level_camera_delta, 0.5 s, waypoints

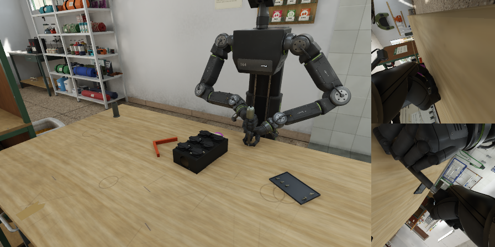R 256 461 886, -44 25 -86, 90 16 -41, 0, tips 30 53 86, 16 29 60, 4 26 63, -7 22 59, -18 23 58. L 285 572 943, -48 53 -70, 82 0 -57, 0, tips 16 -34 90, 17 -45 91, 5 -38 53, -9 -36 47, -18 -35 43. Base. Camera 577, -2 42 91, 100 5 0

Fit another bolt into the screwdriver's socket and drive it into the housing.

R499502501499500500500t499502499i500507485m500512484r498515485l499512479 L500501500500500500501t502493496i500505497m500500500r500500500l500500500 B500500500
